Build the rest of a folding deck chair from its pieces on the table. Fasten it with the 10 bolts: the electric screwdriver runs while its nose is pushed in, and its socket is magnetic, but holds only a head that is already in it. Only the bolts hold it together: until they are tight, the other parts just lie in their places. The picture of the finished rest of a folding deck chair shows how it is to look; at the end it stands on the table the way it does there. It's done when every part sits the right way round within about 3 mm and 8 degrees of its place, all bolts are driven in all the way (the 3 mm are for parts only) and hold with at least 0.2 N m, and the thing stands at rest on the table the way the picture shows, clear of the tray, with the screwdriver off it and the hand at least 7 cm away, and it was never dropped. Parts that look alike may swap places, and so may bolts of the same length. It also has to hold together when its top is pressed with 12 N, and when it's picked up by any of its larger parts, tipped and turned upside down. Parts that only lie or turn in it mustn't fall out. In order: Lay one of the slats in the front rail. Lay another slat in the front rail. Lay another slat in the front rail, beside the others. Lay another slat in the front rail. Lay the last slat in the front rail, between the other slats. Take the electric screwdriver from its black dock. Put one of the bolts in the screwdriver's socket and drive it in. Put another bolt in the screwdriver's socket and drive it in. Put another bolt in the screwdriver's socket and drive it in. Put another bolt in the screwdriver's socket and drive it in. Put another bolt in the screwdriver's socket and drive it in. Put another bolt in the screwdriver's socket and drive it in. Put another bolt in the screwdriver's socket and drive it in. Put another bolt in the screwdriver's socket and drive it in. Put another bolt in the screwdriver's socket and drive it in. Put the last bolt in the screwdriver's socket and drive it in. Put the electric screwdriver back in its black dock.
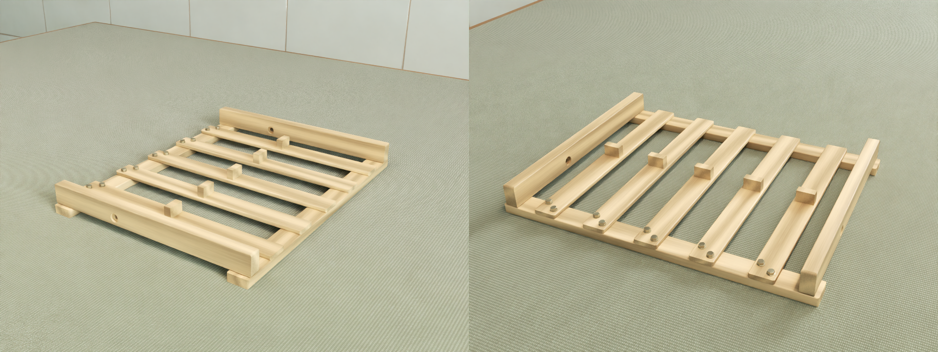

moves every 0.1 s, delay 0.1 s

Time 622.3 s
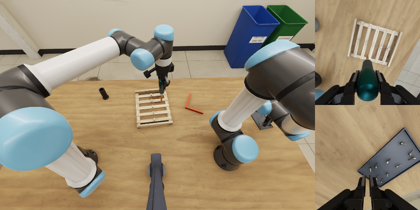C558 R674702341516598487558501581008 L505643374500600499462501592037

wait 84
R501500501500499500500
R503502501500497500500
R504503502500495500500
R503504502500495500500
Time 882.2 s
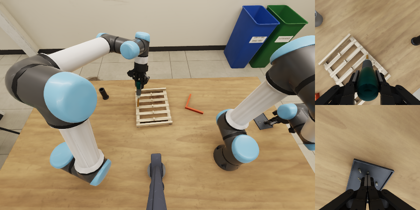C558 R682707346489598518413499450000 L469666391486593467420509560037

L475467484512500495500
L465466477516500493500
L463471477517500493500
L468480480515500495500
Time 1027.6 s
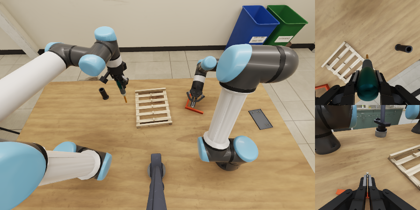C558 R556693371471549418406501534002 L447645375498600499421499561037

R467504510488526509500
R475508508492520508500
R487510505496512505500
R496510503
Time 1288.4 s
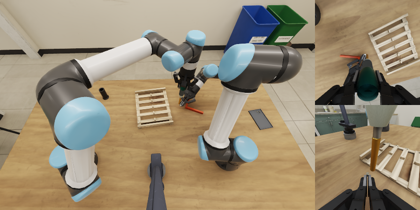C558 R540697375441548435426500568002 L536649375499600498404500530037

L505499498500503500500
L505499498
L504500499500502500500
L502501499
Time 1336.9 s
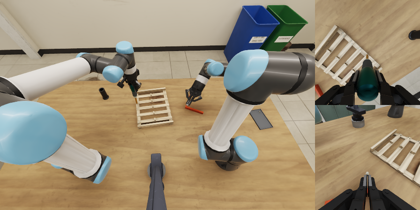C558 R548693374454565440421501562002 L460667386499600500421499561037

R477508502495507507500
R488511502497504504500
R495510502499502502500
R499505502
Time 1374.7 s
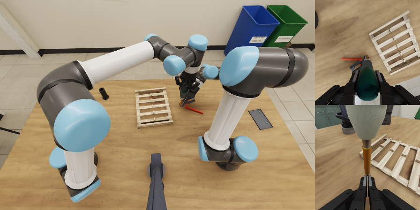C558 R540697375445557440426500568002 L538652372499600500407499536037

L500501500
L500501500
L500501500
L500501500
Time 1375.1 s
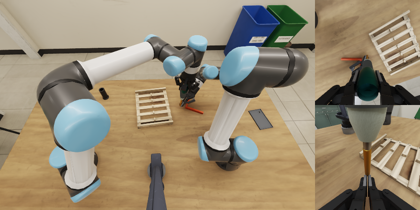C558 R540697375445558440426500568002 L537653372499600500407499536037

R500499500
L500501500
hold
hold
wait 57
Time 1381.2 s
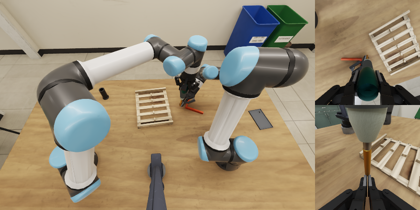C558 R540697375445558440426500568002 L537653372499600500407499536037

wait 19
R500500500500500501514
R500500500500500501505
hold
hold
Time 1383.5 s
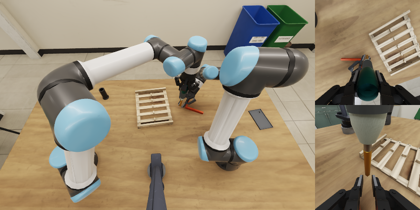C558 R540697375444557440426499568011 L537653372499600499407499536037

R500499501 L500497500
R504496505 L500491501
R509493510 L498485501
R513492512500502499500 L492486503500501500500
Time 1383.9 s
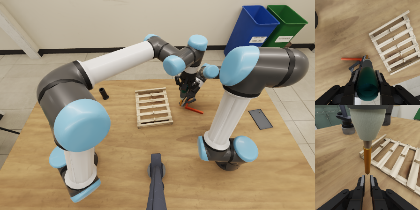C558 R541696376444557440426499568011 L537651372499600500407499536037

R516493509501504498503 L485491506
R523496504503508497503 L474497511500502500500
R529498499504513495497 L465500515500504500500
R538499497505519492500 L458502518499505500500
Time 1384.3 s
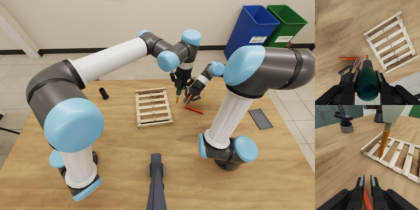C558 R549694379441561447433500574014 L529648376499600500408499539037

R545500498507524490500 L454502519499505500500
R550501498507526489500 L453502520500505501500
R550500497505525488500 L454501519500505501500
R553500498504526487500 L453501520500505501500
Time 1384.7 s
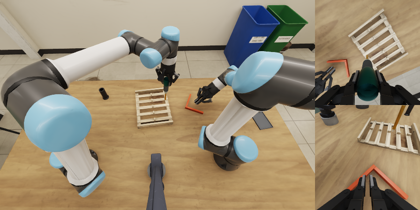C558 R569694378436573475463500593009 L509650384500600499411500546037

R554501499503526486500 L454500519500505501500
R553502497501526485500 L453501519500505501500
R550502495500526486500 L453502520500505501500
R549501494499526486500 L454502520500505501500
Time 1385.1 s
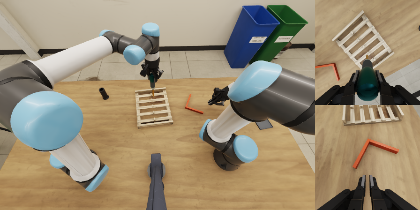C558 R592694377447585501502500600009 L488651392500600499415500553037

R551501494497526486500 L454502520500504501500
R553500494495526486500 L456502518500504501500
R554500495494526486500 L461503515500504501500
R555499495494526487500 L469504513501503501500
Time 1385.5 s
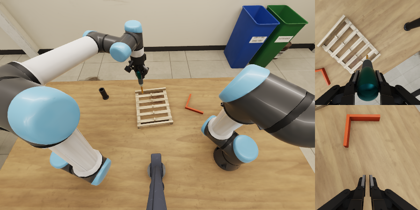C558 R617694375470594514545501589009 L467652401499600499419500559037

R555500493493526488500 L478508510500502501500
R555499493491526489500 L488511505500502500500
R555498494490526489500 L496512500500501500500
R554497494489526490500 L500507499
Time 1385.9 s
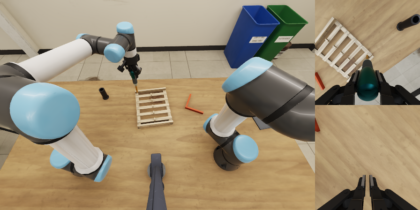C558 R638694372487598512572501569009 L461656404499600499421500561037

R554498493489527491500
R554499494488527493500 L500499500
R553501495487526494500
R551501495487525495500
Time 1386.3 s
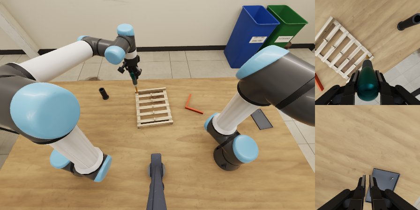C558 R664693369500600495595501531009 L461658404499600499421500561037

R546502496488524497500
R538508497490520498500
R528515497493514498500
R515517499496508499500
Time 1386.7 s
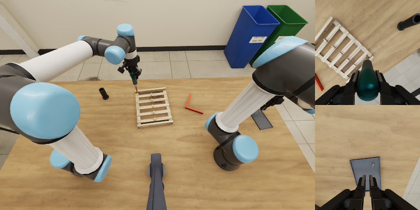C558 R679696367499598481600501504009 L461658404499600499421500561037

R505516500
R501510500
hold
hold
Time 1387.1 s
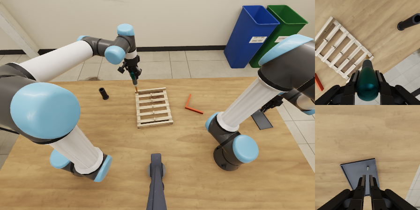C558 R682701367499598479600501499009 L461658404499600499421500561037

hold
hold
hold
hold
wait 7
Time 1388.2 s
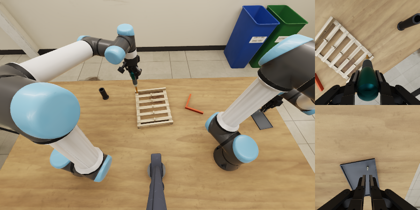C558 R682701367499598479600501499009 L461658404499600499421500561037

hold
hold
hold
hold
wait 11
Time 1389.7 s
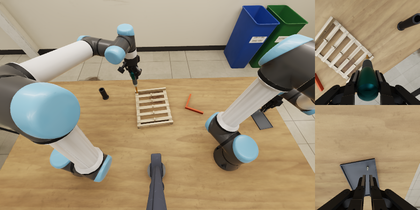C558 R682701367499598479600501499009 L461658404499600499421500561037

hold
hold
hold
hold
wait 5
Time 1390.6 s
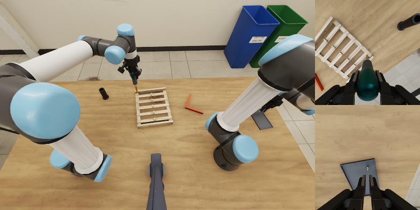C558 R682701367499598479600501499009 L461658404499600499421500561037

hold
hold
hold
hold
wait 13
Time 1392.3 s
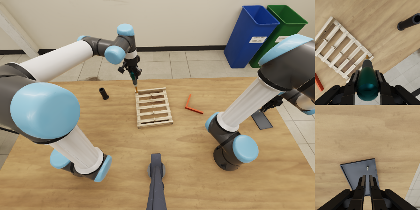C558 R682701367499598479600501499009 L461658404499600499421500561037

hold
hold
hold
hold
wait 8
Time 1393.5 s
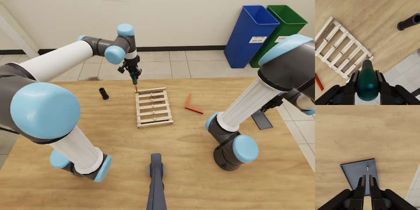C558 R682701367499598479600501499009 L461658404499600499421500561037

hold
hold
hold
hold
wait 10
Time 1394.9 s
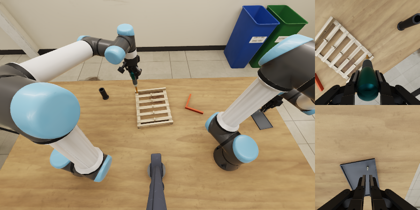C558 R682701367499598479600501499009 L461658404499600499421500561037

hold
hold
hold
hold
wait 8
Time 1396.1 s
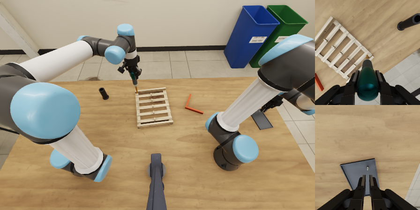C558 R682701367499598479600501499009 L461658404499600499421500561037

hold
hold
hold
hold
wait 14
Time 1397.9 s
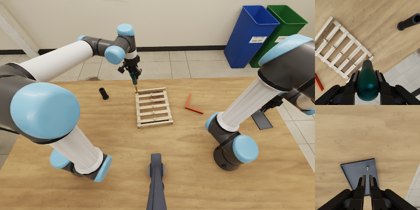C558 R682701367499598479600501499009 L461658404499600499421500561037

hold
R500501500 L500500500
R500504500500501500500 L499503500
R499505500500502500500 L499505500
R499506499500503500500 L499505500
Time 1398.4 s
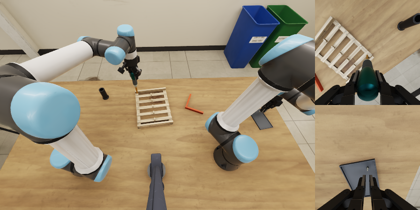C558 R682702367499598479600501498009 L460659404499600499421500561037

R500505499 L499503500
R500506499500502500500 L499503500
R500506500500502500500 L499503500
R500506500500502500500 L500503500
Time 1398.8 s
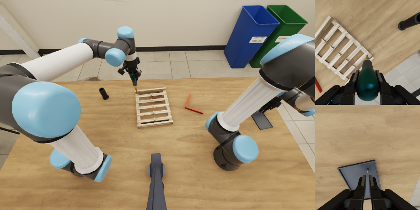C558 R682705367498598479600501494009 L460661404499600499421500561037

R500505500 L500502500
R500504499 L500502500
R500504499 L500503500
R500503499 L500503500
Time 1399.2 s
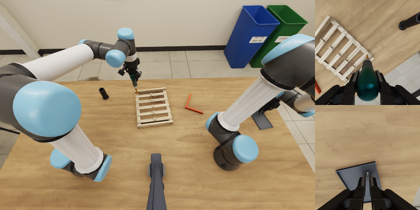C558 R682707366498598479600501493009 L460662404499600499421500561037

R500503500
R500502500
R499501500
hold
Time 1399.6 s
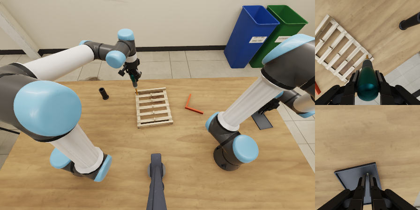C558 R682708366498598479600501493009 L460663404499600499421500561037

R499501500
hold
R500500500
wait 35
L500500500
L500501500
L500501500
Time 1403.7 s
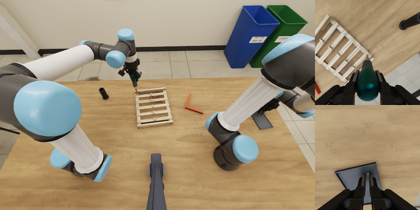C558 R681708366498598479600501493009 L460663404499600499421500561037

L500501500
hold
L500501500
hold
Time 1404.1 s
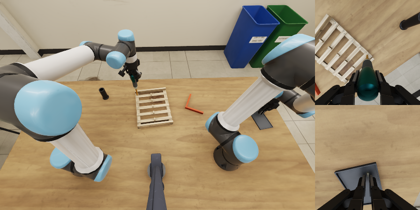C558 R681708366498598479600501493009 L460664404499600499421500561037

L500501500
L500501500
L500501500
L500501500
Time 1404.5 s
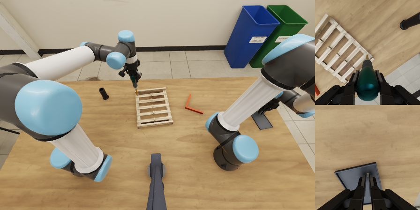C558 R681708366498598479600501493009 L460665404499600499421500561037

L500501500
L500501500
L500501500
hold
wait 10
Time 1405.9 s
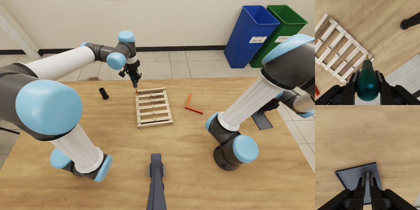C558 R681708366498598479600501493009 L460665404499600499421500561037

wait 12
L500502500
L500503500
L500503500
L500503500
hold
hold
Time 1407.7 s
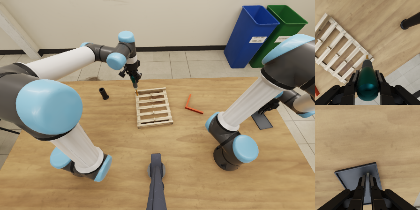C558 R681708366498598479600501493009 L460666404499600499421500561037

hold
hold
hold
L500503500
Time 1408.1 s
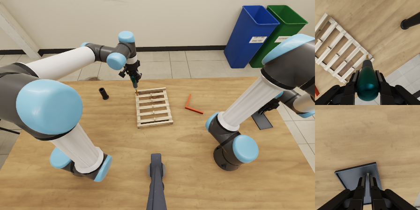C558 R681708366498598479600501493009 L460666404499600499421500561037

L500504500
R500500500500500500492
hold
hold
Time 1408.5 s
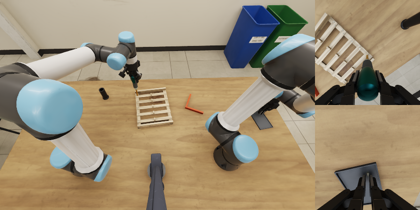C558 R681708366498598479600501493002 L460666404499600499421500561037

L500504500
hold
hold
hold
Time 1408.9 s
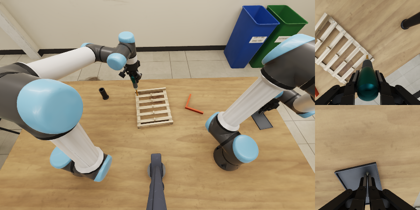C558 R681708366498598479600501493002 L460667404499600499421500561037

hold
L500504499
hold
hold
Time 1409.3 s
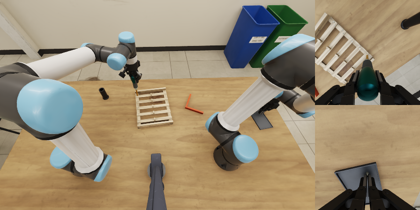C558 R681708366498598479600501493002 L460667404499600499421500561037

hold
hold
L500504500
hold
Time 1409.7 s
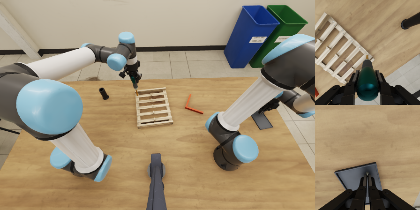C558 R681708366498598479600501493002 L460667404499600499421500561037

R500496500
R500487500
R499477500
R498471500500499500500 L500504500
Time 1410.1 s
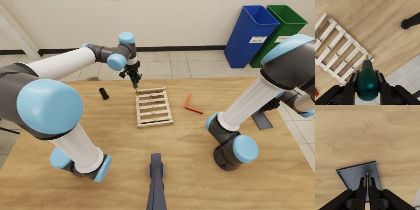C558 R681705366498598479600500493002 L460667404499600499421500561037

R489472502503494500500
R472482504508485501500
R458489505512478501500
R452496506514476502500
